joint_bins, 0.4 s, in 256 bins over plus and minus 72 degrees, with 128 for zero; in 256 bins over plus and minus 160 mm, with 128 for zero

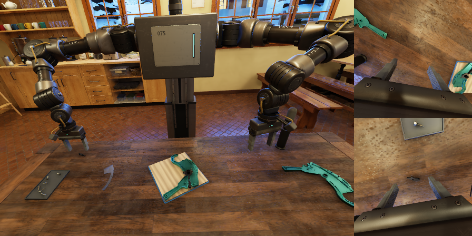R joints 71 81 -116 109 -47 -16 -70, 288 -533 55, 0 0 -100, 4 -100 0, 80. L joints 89 51 -117 123 -67 -15 -4, 392 335 143, 0 0 -100, 29 -96 0, 80. Torso joints 815. Base. Camera 913 33 572, -87 -5 -49, -3 100 -5

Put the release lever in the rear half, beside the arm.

136 125 118 129 128 125 101 143 129 128 128 129 127 129 129 185 125 128 128 128
